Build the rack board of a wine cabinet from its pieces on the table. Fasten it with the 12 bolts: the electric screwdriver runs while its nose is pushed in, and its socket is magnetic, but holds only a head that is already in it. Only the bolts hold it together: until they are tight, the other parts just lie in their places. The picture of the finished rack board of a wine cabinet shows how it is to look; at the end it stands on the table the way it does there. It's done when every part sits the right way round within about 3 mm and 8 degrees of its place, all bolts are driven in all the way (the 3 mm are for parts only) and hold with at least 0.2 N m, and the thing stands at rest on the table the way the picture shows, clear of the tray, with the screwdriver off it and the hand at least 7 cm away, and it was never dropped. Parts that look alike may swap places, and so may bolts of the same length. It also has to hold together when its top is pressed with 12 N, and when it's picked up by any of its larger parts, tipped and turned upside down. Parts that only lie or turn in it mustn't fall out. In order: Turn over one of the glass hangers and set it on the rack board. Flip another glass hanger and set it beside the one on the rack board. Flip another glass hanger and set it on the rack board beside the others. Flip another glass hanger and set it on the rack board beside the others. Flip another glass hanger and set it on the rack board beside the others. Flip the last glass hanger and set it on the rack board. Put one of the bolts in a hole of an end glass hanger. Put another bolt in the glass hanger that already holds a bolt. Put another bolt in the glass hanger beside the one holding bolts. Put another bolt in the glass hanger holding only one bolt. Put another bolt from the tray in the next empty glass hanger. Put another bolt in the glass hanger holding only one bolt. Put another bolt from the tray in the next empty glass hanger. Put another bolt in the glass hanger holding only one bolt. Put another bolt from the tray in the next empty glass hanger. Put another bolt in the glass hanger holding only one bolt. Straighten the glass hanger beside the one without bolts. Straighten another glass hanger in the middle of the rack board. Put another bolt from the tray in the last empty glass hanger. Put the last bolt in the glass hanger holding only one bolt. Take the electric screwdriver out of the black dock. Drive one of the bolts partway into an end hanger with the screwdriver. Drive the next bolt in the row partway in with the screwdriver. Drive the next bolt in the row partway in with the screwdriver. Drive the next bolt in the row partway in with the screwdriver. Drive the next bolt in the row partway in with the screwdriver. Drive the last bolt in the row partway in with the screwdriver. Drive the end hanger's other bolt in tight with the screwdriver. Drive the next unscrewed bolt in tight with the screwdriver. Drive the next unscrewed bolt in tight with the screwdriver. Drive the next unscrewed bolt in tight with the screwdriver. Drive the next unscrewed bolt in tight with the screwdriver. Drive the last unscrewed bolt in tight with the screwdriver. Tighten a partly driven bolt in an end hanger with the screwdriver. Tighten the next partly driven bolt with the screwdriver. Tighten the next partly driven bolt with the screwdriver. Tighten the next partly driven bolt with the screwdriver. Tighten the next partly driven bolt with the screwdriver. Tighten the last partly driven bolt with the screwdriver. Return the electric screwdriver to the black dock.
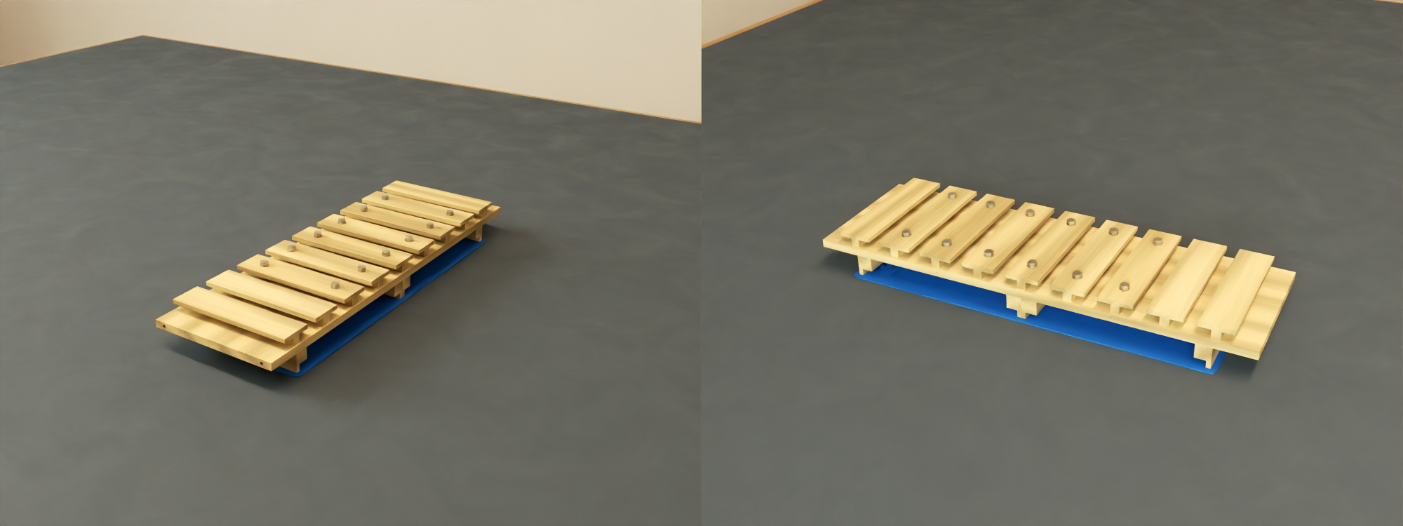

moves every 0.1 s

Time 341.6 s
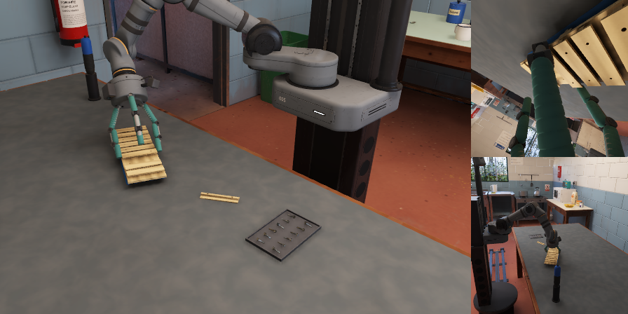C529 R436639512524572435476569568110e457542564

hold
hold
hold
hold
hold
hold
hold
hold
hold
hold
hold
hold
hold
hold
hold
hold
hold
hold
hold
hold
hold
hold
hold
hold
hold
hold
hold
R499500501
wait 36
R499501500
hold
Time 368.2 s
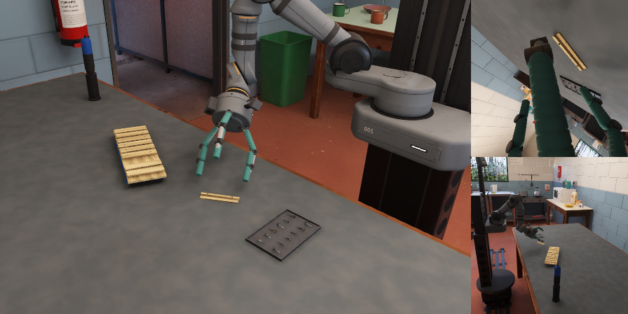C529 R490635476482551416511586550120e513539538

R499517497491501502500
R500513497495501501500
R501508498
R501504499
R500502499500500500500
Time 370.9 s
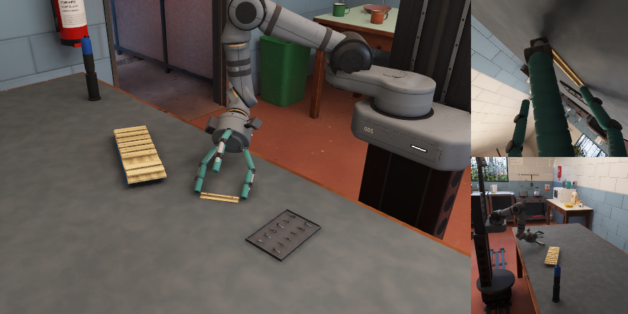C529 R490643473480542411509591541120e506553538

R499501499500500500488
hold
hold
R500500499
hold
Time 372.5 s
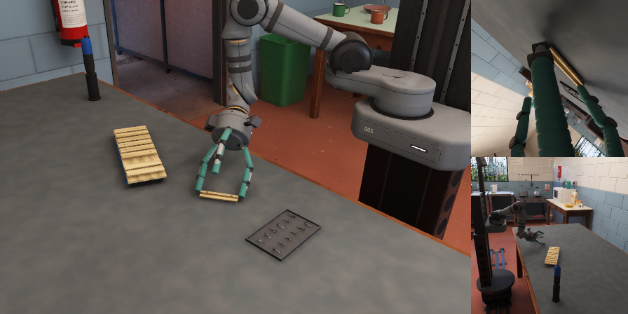C529 R490641472481546414510589545110e508548536

R499499494514500497500
R499502493517500496500
R499502493518500496500
R499502494518500496500
R498503494518500496500
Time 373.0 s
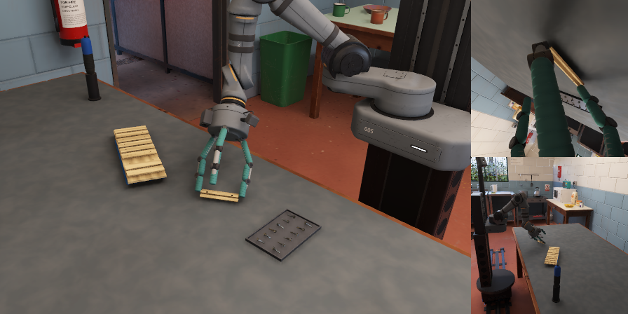C529 R489642469485571431515571569110e515533522

R498503494518500496500
R499504494518500496500
R499504495518500497500
R498505495518499497500
R498506495518500496500
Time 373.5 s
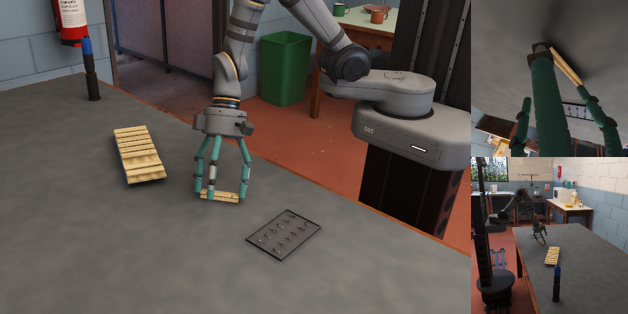C529 R489644466491590457519544588110e521525505

R498505495517500496500
R499504496517500497500
R500505497518500497500
R500506497518500497500
R500506499515500497500
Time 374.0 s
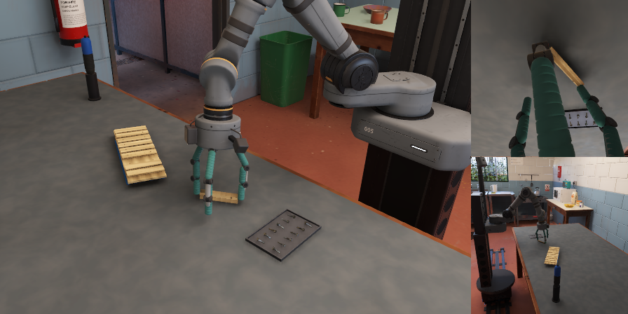C529 R488646464497599486521514597110e522525486

R501505502512500498500
R501504503
R500504501
R500503500
R499504498
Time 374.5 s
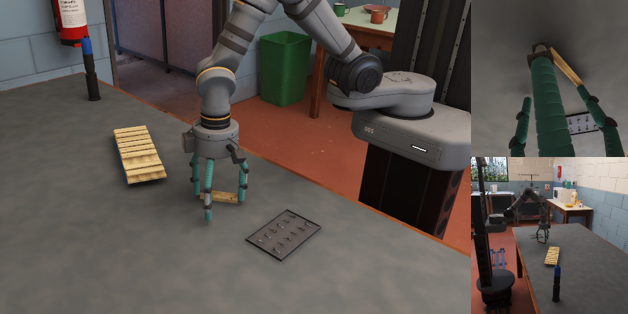C529 R488648464499600497522504598110e522527480

R499504497
R499504496
R499504497
R499504497
R500504498
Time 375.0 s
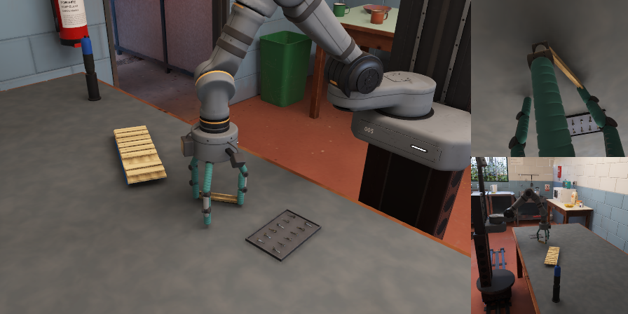C529 R488649462499600497522503598110e521528478

R500504498
R500504499
R499504499
R500504500
R500503501500500500508
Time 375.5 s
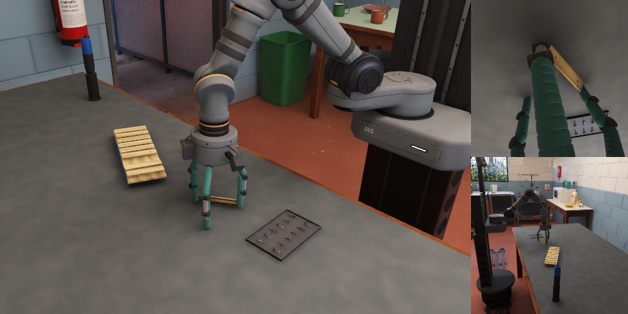C529 R487650461499600497522503598111e520529477

hold
R500501501
hold
R500499500499500500500
R501498498496500500500
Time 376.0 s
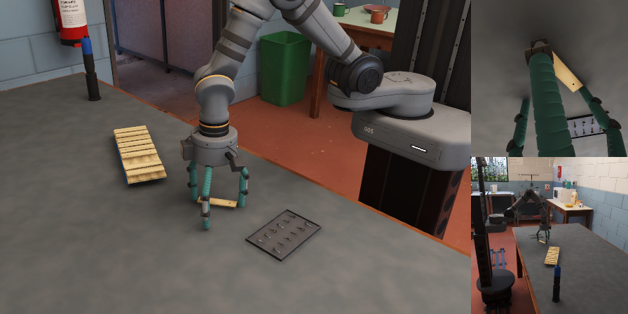C529 R487651462499600497522504598119e520529478

R500496498493500501500
R500496499492499502500
R500497500493500502500
hold
R500499499498500500500
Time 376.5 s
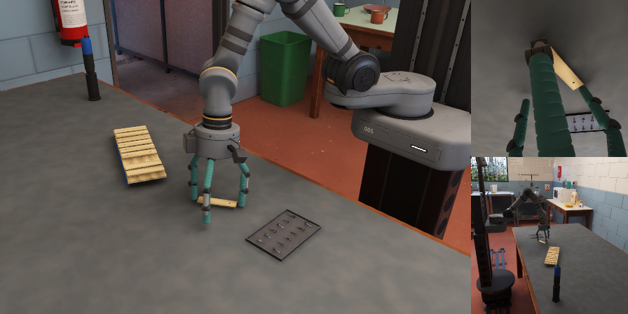C529 R488649461496599486521515597118e521527483

hold
hold
hold
hold
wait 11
R500500500500500500489
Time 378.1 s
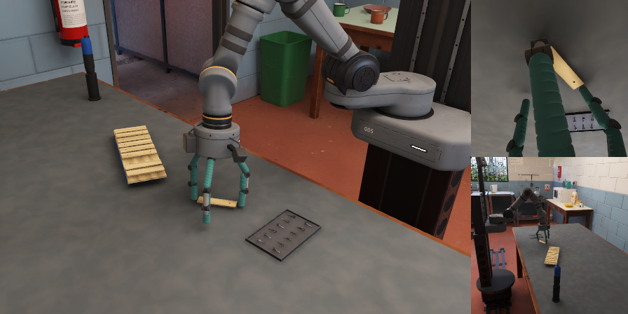C529 R488649461497599485521516597118e521527484

hold
hold
hold
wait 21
R499499501
R499496501
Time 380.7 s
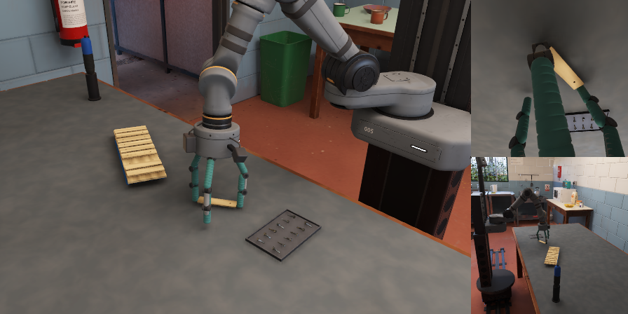C529 R487649461497599485521515597110e521527484

R500492501
R500487501
R496485505500498500500
R490483509500496500500
R482484515500493499500
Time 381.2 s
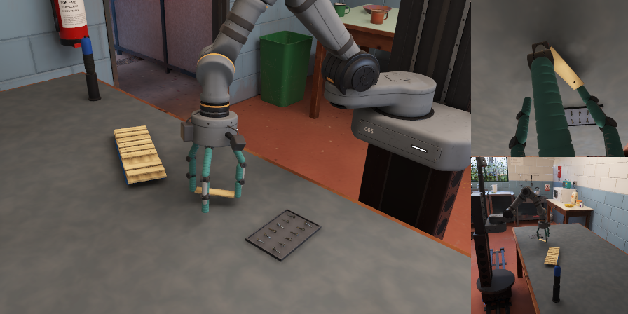C529 R486642463497599485518516597110e523524487

R474485520500490500500
R469487525500488500500
R466487528500486500500
R465485529500486500500
R466483529500486500500
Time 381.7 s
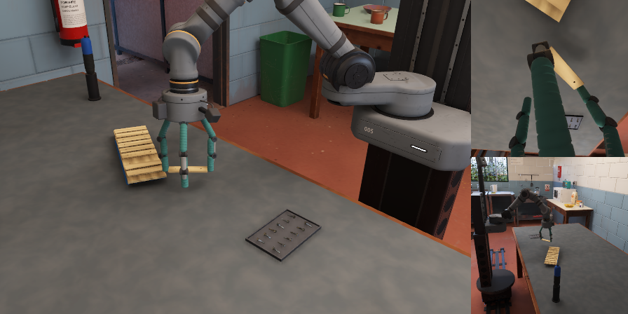C529 R469634476501599485496515599110e517528497

R465482529500486500500
R464484530500486500500
R466487528500487501500
R471490524500489501500
R479492517500492500500
